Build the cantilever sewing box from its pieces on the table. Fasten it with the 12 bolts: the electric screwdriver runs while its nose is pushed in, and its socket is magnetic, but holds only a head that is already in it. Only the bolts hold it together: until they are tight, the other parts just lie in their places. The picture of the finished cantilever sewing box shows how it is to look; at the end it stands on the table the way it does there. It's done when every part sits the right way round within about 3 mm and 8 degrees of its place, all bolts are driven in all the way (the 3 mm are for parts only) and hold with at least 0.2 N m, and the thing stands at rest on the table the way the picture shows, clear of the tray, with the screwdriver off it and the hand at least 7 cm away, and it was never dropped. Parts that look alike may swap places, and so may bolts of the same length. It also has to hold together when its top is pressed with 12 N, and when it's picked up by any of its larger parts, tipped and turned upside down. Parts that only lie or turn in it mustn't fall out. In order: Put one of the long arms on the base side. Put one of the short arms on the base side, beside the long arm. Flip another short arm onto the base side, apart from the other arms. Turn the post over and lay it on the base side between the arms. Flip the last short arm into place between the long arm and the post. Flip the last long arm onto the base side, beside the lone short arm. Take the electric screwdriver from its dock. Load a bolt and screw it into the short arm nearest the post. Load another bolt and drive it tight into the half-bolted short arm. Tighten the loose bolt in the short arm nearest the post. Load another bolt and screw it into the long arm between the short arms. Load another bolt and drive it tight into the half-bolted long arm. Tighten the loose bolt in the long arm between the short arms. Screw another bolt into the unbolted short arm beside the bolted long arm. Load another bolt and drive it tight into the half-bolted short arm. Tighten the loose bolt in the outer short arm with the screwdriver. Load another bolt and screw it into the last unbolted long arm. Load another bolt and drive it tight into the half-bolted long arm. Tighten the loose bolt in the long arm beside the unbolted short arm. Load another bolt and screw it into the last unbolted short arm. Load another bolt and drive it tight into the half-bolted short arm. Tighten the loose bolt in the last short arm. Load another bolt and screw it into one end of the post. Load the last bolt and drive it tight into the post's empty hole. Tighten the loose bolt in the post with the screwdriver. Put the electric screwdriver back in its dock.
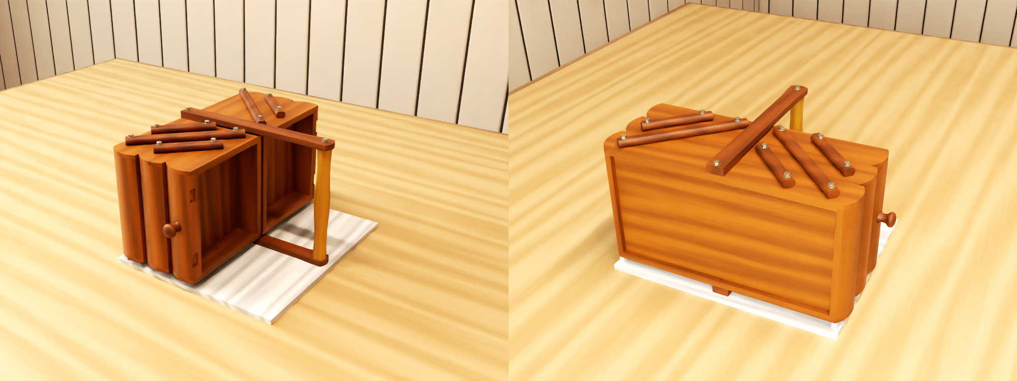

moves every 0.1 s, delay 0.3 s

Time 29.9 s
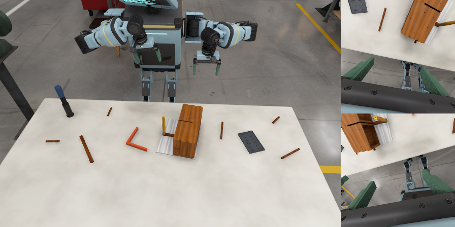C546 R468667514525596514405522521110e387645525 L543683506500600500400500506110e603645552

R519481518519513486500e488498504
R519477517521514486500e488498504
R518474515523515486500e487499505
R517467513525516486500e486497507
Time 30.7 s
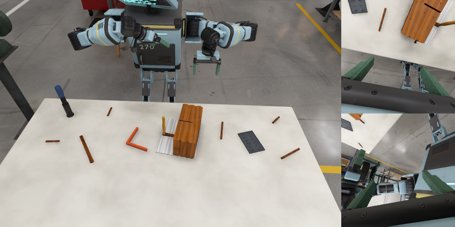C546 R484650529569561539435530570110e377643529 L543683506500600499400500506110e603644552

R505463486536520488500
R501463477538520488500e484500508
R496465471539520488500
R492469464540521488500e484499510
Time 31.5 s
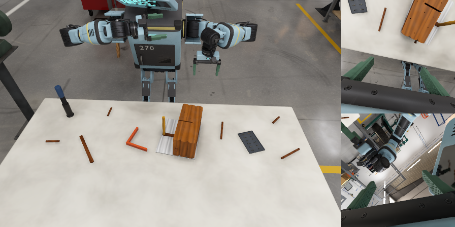C546 R488618517599495513486451586110e364641536 L543683506500600499400500506110e603645552

R463505445544523485500
R457514447544524485500e485501512
R452522450543524485500
R449531456543524485500
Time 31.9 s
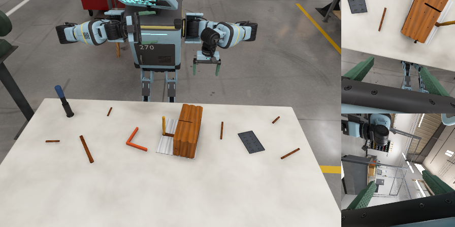C546 R478613495594480471494409541110e357641540 L543683506500600500400500506110e603644552

R447536464542525485500
R445543473541525485500
R445547482540526485500e488499513
R446549491538526486500
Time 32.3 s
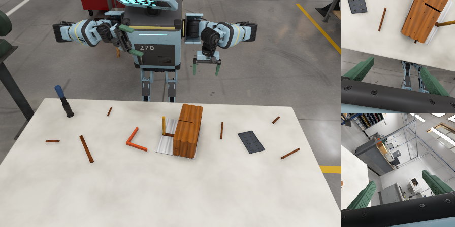C546 R458622473572494431475405482110e351641546 L543683506500600500400500506110e603645552

R449549501536525488500
R452550510536524489500
R456547518534524491500e491498512
R459543525532523492500
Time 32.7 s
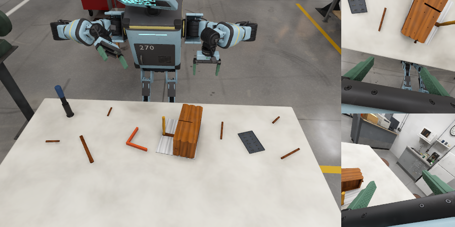C546 R434641465545528415442437449110e345642552 L543683506500600500400500506110e603645552

R463539530530522494500
R467537534529521495500
R471530536526519497500
R474525537524518498500
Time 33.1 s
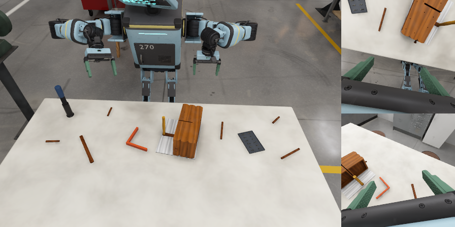C546 R414661472523564427416475452110e341642557 L543683506500600499400500506110e603644552

R477520537523516498500
R481516536521514499500
R483513533519512500500e496498507
R486510531517511501500
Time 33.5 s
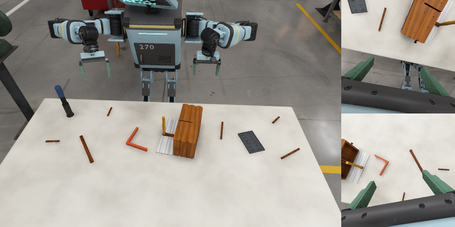C546 R401676488509588453404496473110e338644562 L543683506500600500400500506110e603644552

R488506528515509501500
R489505525513508501500
R491503521511507501500
R493502517509505501500
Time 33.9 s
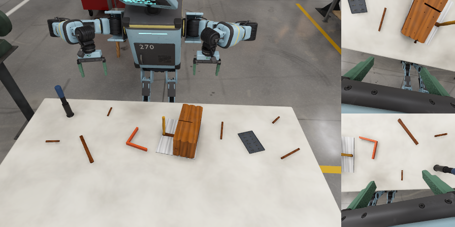C546 R393681503503598478400502493110e336644565 L543683506500600500400500506110e603644552

R495501513507503501500
R496501509505502501500
R498500506503502500500
hold
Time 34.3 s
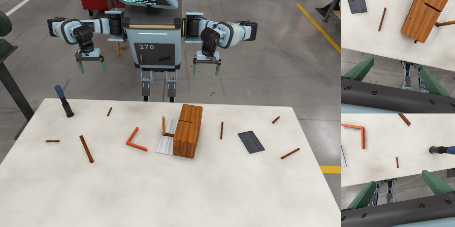C546 R389683512501600495400501503110e334644567 L543683506500600500400500506110e603644552

hold
hold
hold
hold
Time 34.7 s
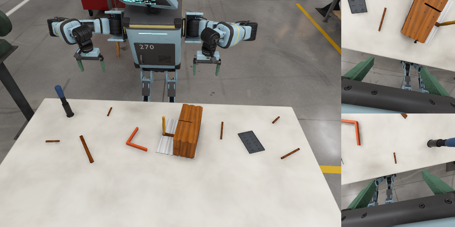C546 R388683515500600500400500506110e334645568 L543683506500600500400500506110e603644552

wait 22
B503503500
B508508500
B514514500
B521521500
B526527500
B530531500
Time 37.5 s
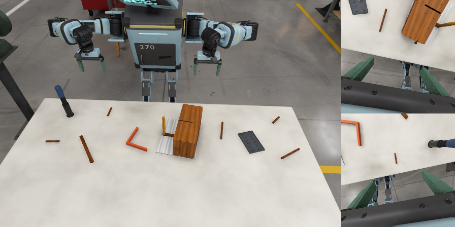C546 R390683513501600499400501506110e335645566 L545683504501600499400501506110e604644551

B533533500
B534534500
B534534500
B533533500
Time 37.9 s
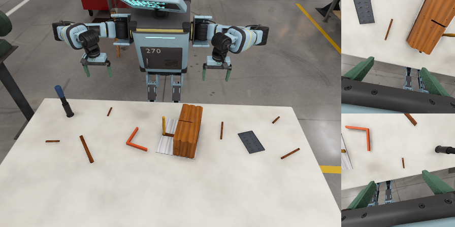C546 R402683501500600499400500506110e346645555 L556683492501600500400501506110e614644540

B531530500
B527527500
B521522500
B515516500
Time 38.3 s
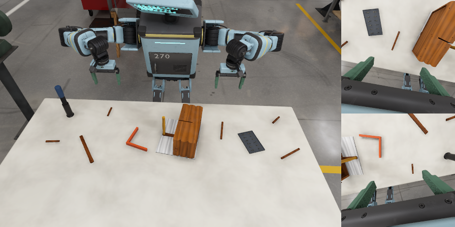C546 R416683485500600500400500506110e360645540 L570683476500600500400500506110e628644524

B509509500
hold
hold
hold
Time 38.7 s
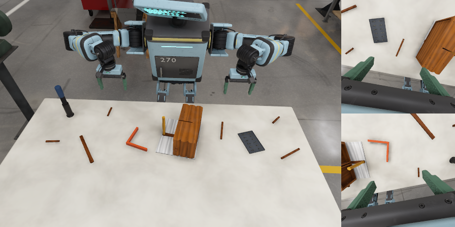C546 R424683476500600500400500506110e369645529 L579683467500600500400500506110e637644514

hold
hold
hold
hold
